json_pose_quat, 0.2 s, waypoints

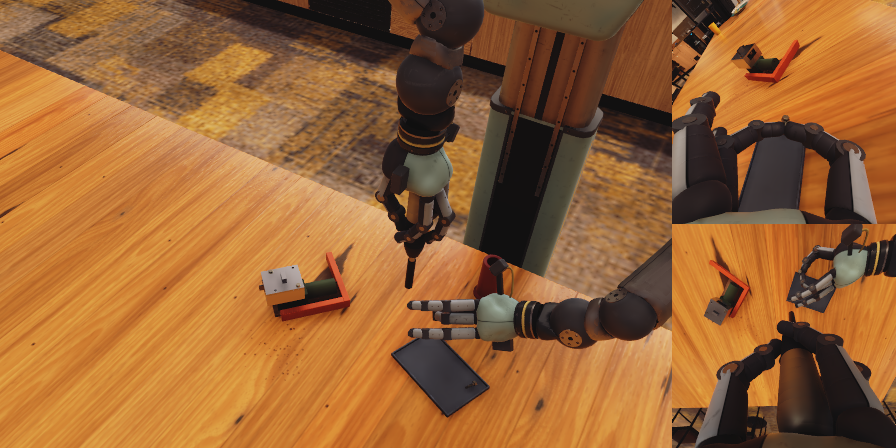R 527 -15 1074, 0 -3 -100, 1 100 -3, 25, tips 0 -9 144, 23 2 146, 0 34 146, -23 0 145. L 454 29 827, 8 -90 -43, -83 18 -53, 0, tips 0 9 129, 23 -78 145, 0 -6 131, -23 -78 145. Base. Camera 1121 246 1679, -61 -39 -69, -54 84 0
{"right": {"position": [0.527, -0.015, 1.074], "rotation": [0.002, -0.004, -1.000, 0.014], "gripper": 0.025, "thumb": [0.000, -0.009, 0.144], "index": [0.023, 0.002, 0.146], "middle": [0.000, 0.034, 0.146], "ring": [-0.023, 0.000, 0.145]}, "left": {"position": [0.454, 0.029, 0.827], "rotation": [0.224, 0.418, -0.733, 0.487], "gripper": 0.000, "thumb": [0.000, 0.009, 0.129], "index": [0.023, -0.078, 0.145], "middle": [0.000, -0.006, 0.131], "ring": [-0.023, -0.078, 0.145]}, "base": [0.000, 0.000, 0.000]}

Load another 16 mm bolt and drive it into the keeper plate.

{"right": {"position": [0.526, -0.015, 1.074], "rotation": [0.002, -0.002, -1.000, 0.012], "gripper": 0.011, "thumb": [0.000, 0.009, 0.134], "index": [0.023, 0.001, 0.145], "middle": [0.000, 0.007, 0.138]}, "left": {"position": [0.456, 0.029, 0.831], "rotation": [0.251, 0.481, -0.644, 0.539], "thumb": [0.000, 0.004, 0.126], "middle": [0.000, 0.002, 0.126]}}
